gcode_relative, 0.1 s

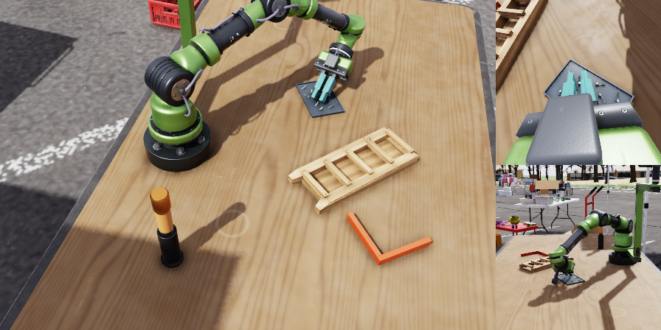R 324 266 26, -25 -76 -60, -95 32 0, 13. Camera 374 -795 888, -16 65 -74, 97 24 1

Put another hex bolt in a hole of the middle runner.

G91 G1 X0.2 Y0.9 Z-1.3
